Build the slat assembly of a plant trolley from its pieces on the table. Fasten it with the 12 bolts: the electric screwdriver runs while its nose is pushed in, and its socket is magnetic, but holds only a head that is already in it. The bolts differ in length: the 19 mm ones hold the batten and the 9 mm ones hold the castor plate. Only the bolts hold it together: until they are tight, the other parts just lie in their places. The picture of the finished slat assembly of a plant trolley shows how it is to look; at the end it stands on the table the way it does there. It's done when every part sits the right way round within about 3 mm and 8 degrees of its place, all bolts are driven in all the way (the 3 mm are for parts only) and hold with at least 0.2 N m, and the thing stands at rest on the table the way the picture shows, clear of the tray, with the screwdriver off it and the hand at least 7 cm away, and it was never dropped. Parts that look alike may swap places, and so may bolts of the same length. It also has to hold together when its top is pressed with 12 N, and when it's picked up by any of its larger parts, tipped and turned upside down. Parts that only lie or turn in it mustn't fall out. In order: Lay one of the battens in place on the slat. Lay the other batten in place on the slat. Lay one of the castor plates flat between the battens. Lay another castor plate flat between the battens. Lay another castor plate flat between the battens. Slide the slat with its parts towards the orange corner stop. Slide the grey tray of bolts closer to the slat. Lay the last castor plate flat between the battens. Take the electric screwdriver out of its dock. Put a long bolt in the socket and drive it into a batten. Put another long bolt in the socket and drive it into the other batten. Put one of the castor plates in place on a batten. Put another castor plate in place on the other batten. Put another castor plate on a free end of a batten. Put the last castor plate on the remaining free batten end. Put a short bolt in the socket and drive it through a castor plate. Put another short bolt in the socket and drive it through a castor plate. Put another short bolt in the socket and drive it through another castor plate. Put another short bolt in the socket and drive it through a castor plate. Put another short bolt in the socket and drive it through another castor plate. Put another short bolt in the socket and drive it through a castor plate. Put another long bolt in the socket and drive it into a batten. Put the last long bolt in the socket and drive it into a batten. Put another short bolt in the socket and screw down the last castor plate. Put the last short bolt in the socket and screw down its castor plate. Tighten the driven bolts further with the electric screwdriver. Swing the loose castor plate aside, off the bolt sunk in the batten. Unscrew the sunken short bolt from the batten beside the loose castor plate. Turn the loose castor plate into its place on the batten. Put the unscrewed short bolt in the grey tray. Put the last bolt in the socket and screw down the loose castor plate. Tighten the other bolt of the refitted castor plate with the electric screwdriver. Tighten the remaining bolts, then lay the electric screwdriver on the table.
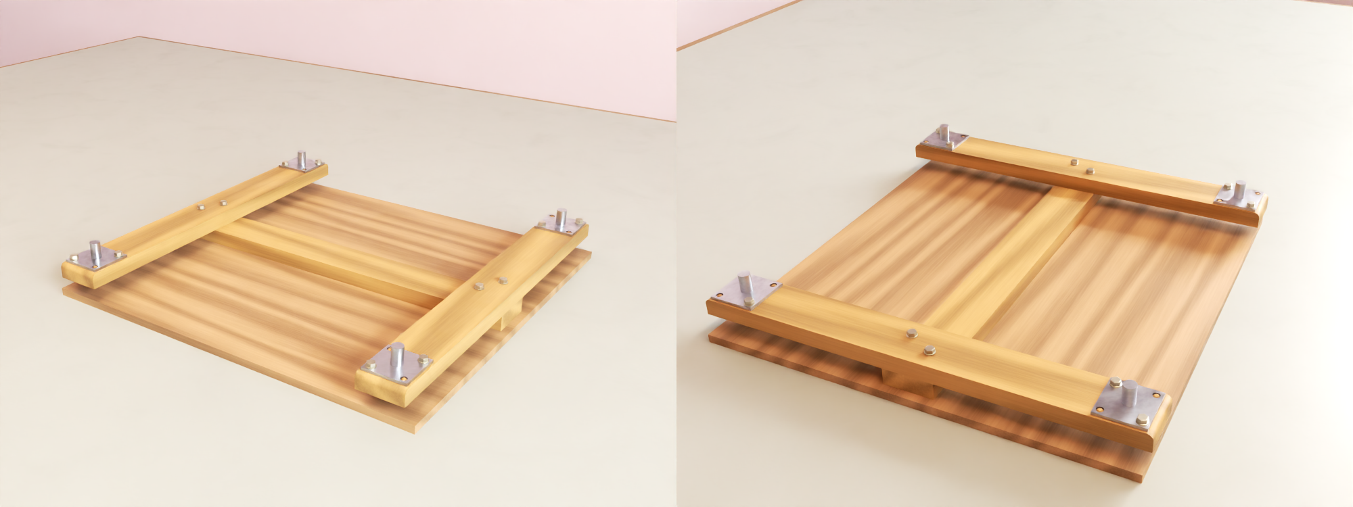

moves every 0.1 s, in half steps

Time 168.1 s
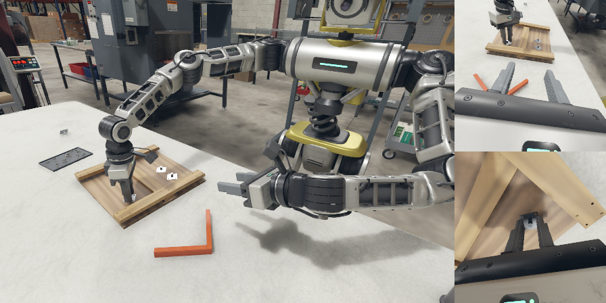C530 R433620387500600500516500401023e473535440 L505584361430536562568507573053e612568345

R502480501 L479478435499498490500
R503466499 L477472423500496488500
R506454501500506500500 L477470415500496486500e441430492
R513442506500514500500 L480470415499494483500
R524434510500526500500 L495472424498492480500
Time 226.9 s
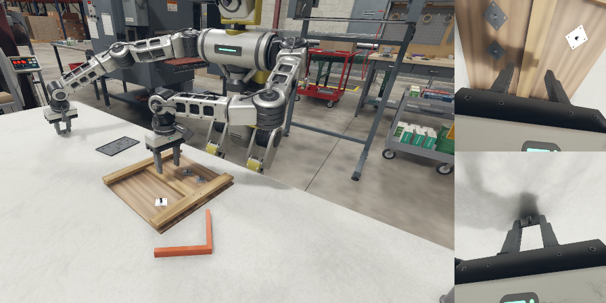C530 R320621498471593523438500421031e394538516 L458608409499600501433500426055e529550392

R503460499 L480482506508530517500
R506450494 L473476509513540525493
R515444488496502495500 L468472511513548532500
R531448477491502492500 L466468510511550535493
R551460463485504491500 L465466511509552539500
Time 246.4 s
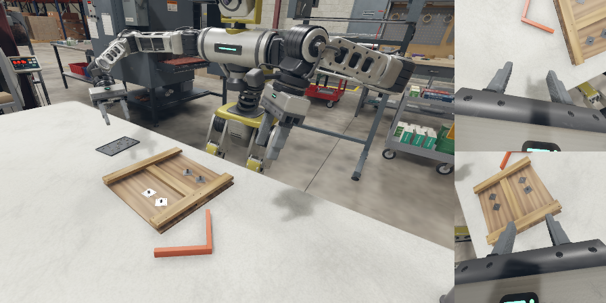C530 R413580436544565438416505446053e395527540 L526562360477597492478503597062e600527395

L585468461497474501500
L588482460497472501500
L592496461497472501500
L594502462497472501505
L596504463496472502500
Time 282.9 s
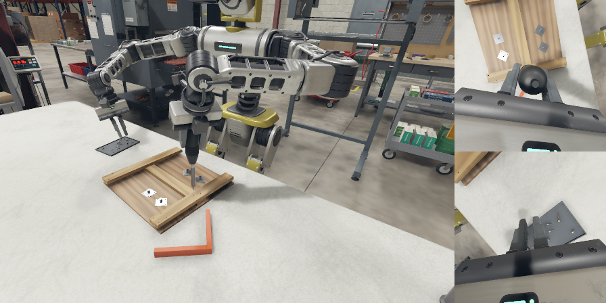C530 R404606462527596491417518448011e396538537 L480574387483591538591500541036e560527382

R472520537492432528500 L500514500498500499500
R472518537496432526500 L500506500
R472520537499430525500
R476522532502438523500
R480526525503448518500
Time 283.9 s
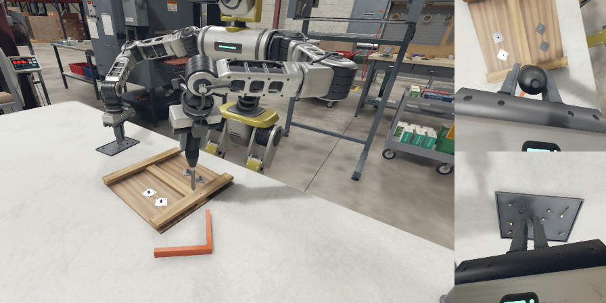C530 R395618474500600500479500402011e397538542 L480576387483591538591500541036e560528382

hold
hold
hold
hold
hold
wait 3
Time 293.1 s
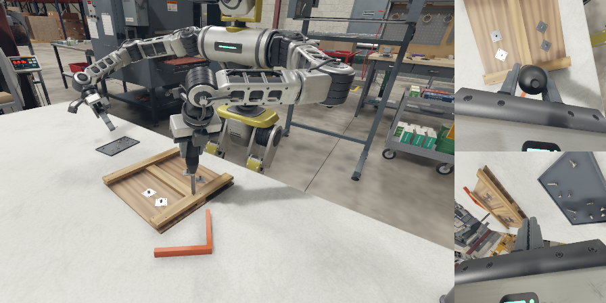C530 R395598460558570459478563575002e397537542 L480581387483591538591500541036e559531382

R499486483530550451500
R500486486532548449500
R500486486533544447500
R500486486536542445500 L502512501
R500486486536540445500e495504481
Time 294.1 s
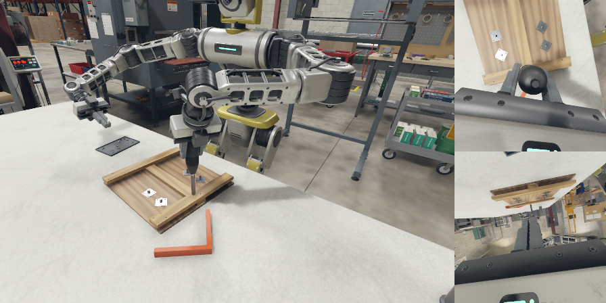C530 R395592454574542447558501581002e396541535 L480582387483591538591500541036e559530382

R498500499502502497500
hold
R500500500 L500512500
hold
L500514500
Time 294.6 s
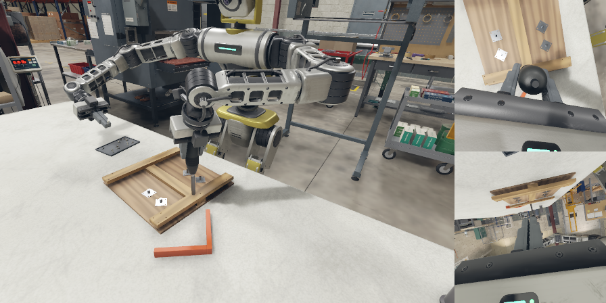C530 R395592454574542446559500581002e396542535 L480582387483591539591500541036e559530382

hold
hold
hold
hold
hold
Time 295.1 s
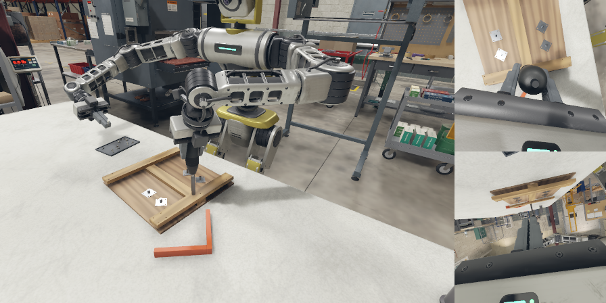C530 R395592454574542447559500581002e396542535 L480582387483591539591500541036e559530382

hold
hold
hold
L500512500
hold
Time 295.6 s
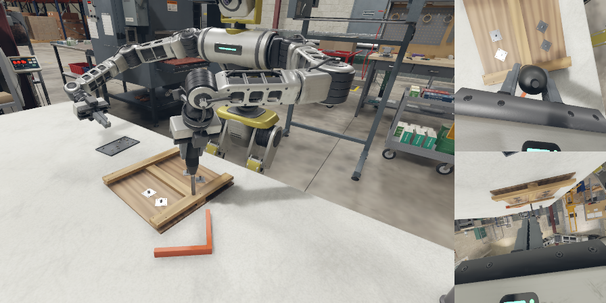C530 R395592454574542447559500581002e396542535 L480582387483591538591500541036e559530382

L500512500
hold
L500512500
hold
hold
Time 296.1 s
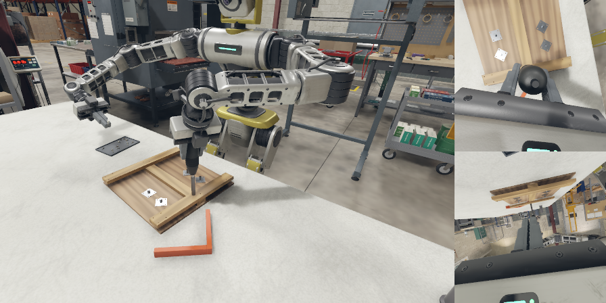C530 R395592454574542447559500581002e396542535 L480582387483591539591500541036e559530382

L499512502
hold
hold
hold
hold
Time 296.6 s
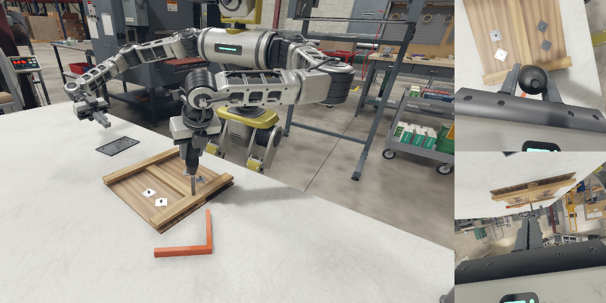C530 R395592454574542447559500581002e396542535 L480583387483591538591500541036e559530382

hold
hold
hold
hold
hold
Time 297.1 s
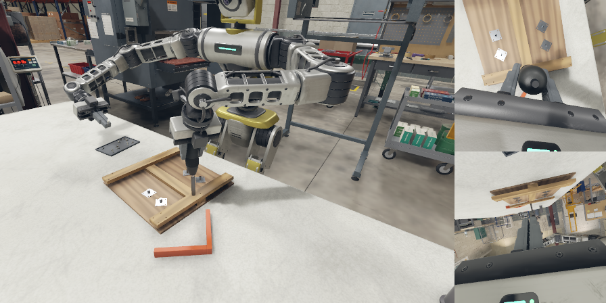C530 R395592454574542447559500581002e396542535 L480583387483591538591500541036e559530382

L500510500
hold
hold
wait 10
L500506500
L500498500
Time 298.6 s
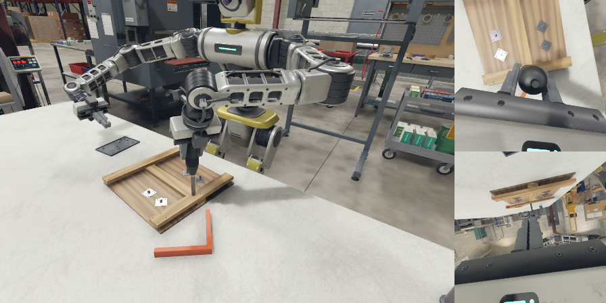C530 R395592454574542447559500581002e396542535 L480582387483591538591500541036e559530382

L507496497501500506500
L516498493505500515500
L528500489510502525500
L536502487511502532500
L538506488511500535500
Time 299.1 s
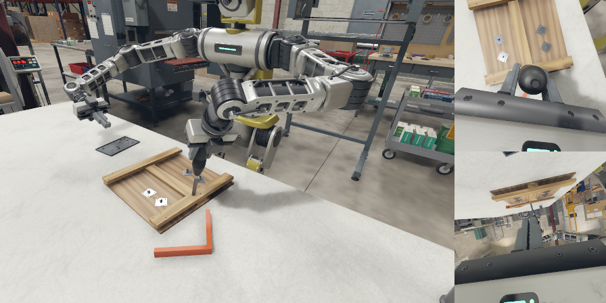C530 R395592454574542447559500581002e396542535 L486582385466583545590515541036e571533383

L537508485514500534500
L529508487511500528500
L519504493506500518500
L507496497502500508500
L502488497
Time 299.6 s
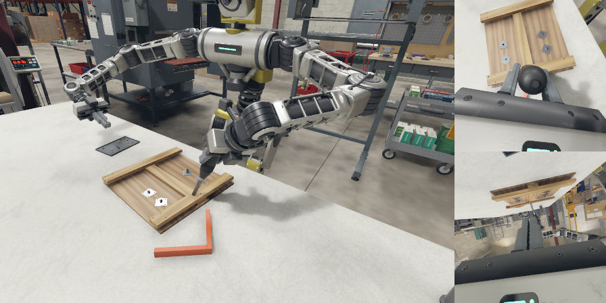C530 R394592454574542447559500581002e396542535 L492583383452572550586527543036e582537387

L501476498
Re503508502 L502468501
L495460504500502500500
L486454508
R500502500 L470456519500506500500
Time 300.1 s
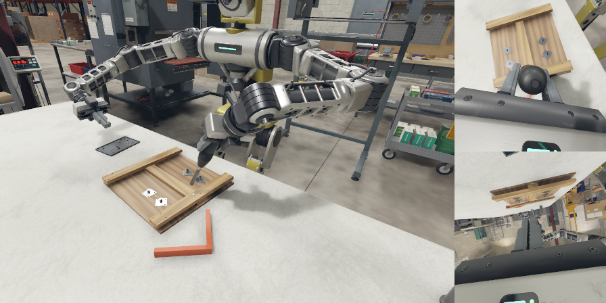C530 R394592454574542447559500581002e397543536 L490574384453572551587527542036e582535387

L457462532498510499500e462486486
R505502496 L441466541498512499500
R514500490 L434470546498514499500
R533500478 L430472548498514499500
R550500465 L427470549498514499500e425486489
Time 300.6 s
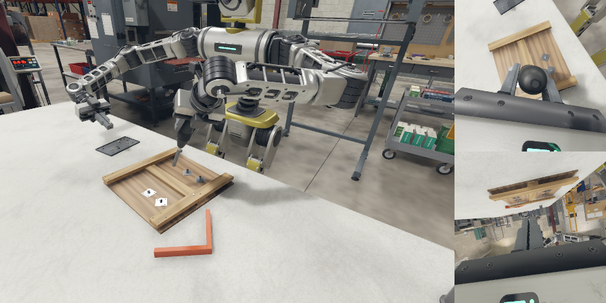C530 R399592451574542447559500581002e397543535 L474566395460574555592527530036e567533383

R564502453 L427468549497514501500
R571504445 L428470547497514501500
R576506439 L428470547498514499500
R577508437 L429468550498514499500e413478507
R578512438 L436470547498512499500
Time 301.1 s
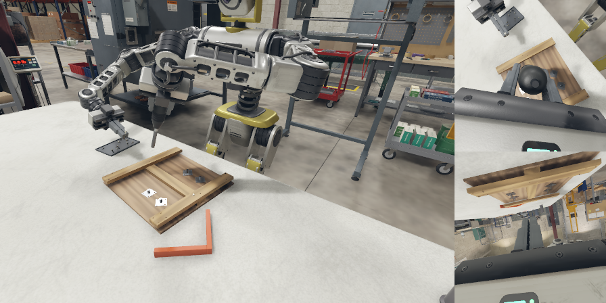C530 R419594435574542447559500581002e397546530 L455558409469575558595526517036e545528383

R579518441 L444478541500510500500
R571516445 L461486530500508500500
R560508452 L474488519499506502500
R544496464 L486492510
R529486476 L495496504
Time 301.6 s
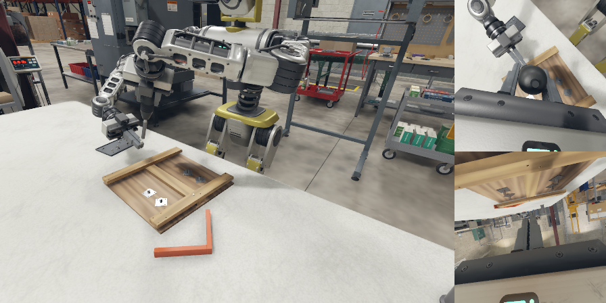C530 R434596423574542447559500581002e398550521 L447555415472576559596526511036e533526386

R516484486 L498498499500500500500
R508486495
R503490499
L502498501
hold
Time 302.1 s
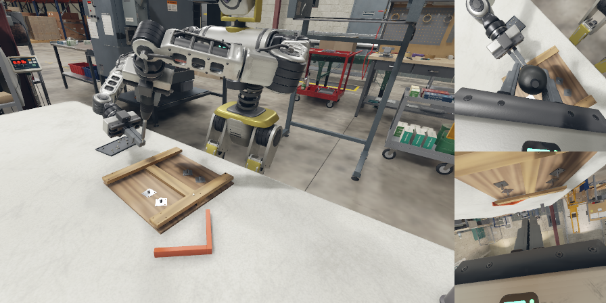C530 R436593421574542446559500581002e398550520 L447555415472576559596526511036e533526386

hold
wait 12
L500500500
L498502503498500499500
L497504505
L498506503
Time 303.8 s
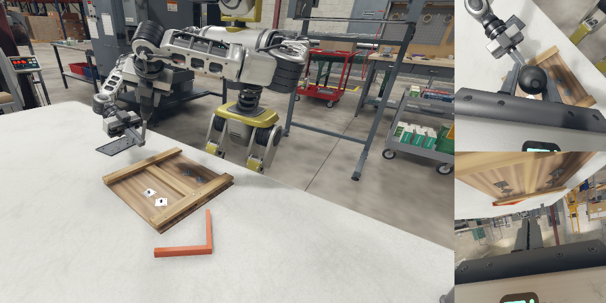C530 R436593421574542446559500581002e398550520 L446556415473577558596526511036e532526386

L499506502503496499500
L497502501504488498500
L497500501508478495500
L500500500511464493500
L500500500515454491500
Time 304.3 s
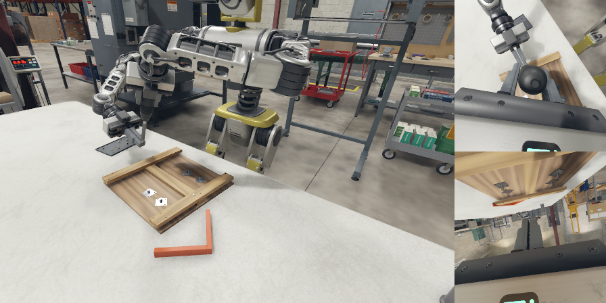C530 R436593421573542447559500581002e398550520 L446556415464574557592520532036e536527385

L496500502514450490500e534496490
L494500501514450490500
L496500500515450491500
L498500496515450491500
L498500496515450491500e526482495
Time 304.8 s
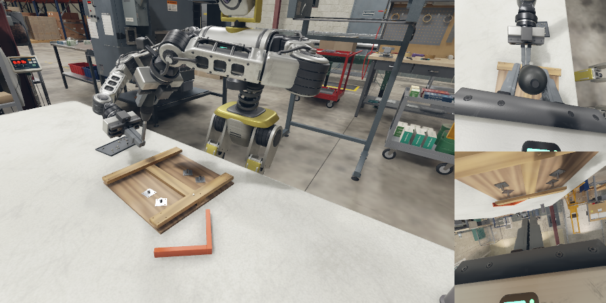C530 R436593421573542447559500581002e398550520 L445556415447572546569505572036e544526383

L497500498514450490500
L497500498514450490500
L499502497515450491500
L499500497515450491500
L498500499511462493500e502474501
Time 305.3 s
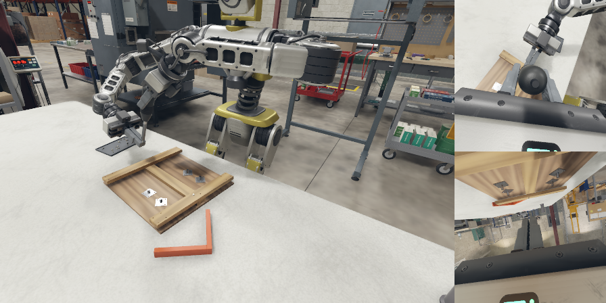C530 R436593421574542447559500581002e398549520 L444556415437572528530489595036e549520382

L497500501504488498500
L497500501499506502500
hold
hold
hold
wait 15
